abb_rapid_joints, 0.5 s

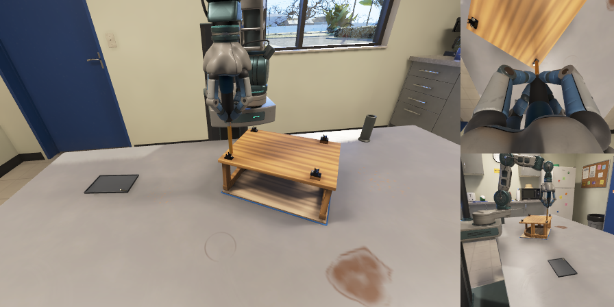R joints -24 47 4 103 1 73 22, 521 -67 272, 0 0 -100, 70 -72 0, 16, tips 0 -17 154, 17 0 155, 0 18 155, -17 0 155. Torso joints 572. Base. Camera 1024 -125 448, -86 10 -51, 14 99 -4
MoveAbsJ [-23.7,46.8,3.7,103.5,0.7,72.9,21.6], vmax, fine, tool0;
g_MoveTo 15.8;
Set_thumb [0.0,-17.3,154.3];
Set_index [17.3,0.0,154.6];
Set_middle [0.0,17.6,154.7];
Set_ring [-17.2,0.0,154.6];
Set_torso [572.4];
Set_base [0.0,0.0,0.0];

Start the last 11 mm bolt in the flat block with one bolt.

MoveAbsJ [-23.8,46.7,4.1,103.6,0.7,72.4,21.9], vmax, fine, tool0;
g_MoveTo 1.2;
Set_thumb [0.0,0.8,144.2];
Set_index [-11.7,0.0,134.6];
Set_middle [1.0,-15.4,128.7];
Set_ring [13.5,-1.0,132.7];
Set_base [0.1,-0.1,0.0];
